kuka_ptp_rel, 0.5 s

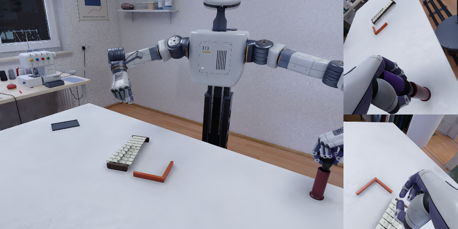R joints 46 66 -36 112 84 -66 22, 520 -262 266, -11 30 -95, 94 34 0, 0, tips 17 37 106, 19 58 108, 6 44 74, -10 40 66, -22 39 59. L joints 69 66 -74 61 118 -89 -99, 509 490 155, -2 5 -100, 0 100 5, 27, tips 15 -23 124, 24 -65 125, 6 -65 125, -10 -44 56, -22 -42 51. Torso joints 708. Base. Camera 1380 239 617, -87 -32 -38, -35 94 1

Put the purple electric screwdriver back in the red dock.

R: PTP_REL {A1 0.15, A2 -0.23, A3 -0.10, A4 -0.13, A5 -0.15, A6 -0.16, A7 0.05}
R: GRIP(0.4)
L: PTP_REL {A1 -0.81, A2 -0.75, A3 0.00, A4 -1.13, A5 -0.03, A6 0.52, A7 -0.84}
L: GRIP(12.4)
